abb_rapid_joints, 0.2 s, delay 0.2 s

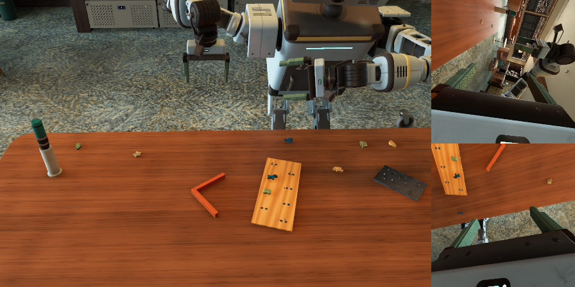R joints 25 114 23 106 118 -98 24, 402 -451 320, 0 0 -100, 0 -100 0, 110. L joints 127 14 -92 99 -24 21 28, 407 -201 310, -23 -95 -21, -5 -20 98, 110. Torso joints 354. Base. Camera 1445 -440 893, -78 1 -63, 2 100 0
T_ROB_R: MoveAbsJ [24.7,114.4,23.5,105.8,118.1,-98.2,24.3], vmax, fine, tool0;
T_ROB_R: g_MoveTo 110.0;
T_ROB_L: MoveAbsJ [127.1,13.6,-92.4,99.5,-24.3,20.6,28.1], vmax, fine, tool0;
T_ROB_L: g_MoveTo 110.0;
Set_torso [354.4];
Set_base [0.0,0.0,0.0];

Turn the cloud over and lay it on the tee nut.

T_ROB_R: MoveAbsJ [24.6,114.3,23.4,105.9,118.1,-98.0,24.2], vmax, fine, tool0;
T_ROB_L: MoveAbsJ [125.1,13.6,-90.6,96.8,-44.9,44.0,9.4], vmax, fine, tool0;
Set_torso [355.5];
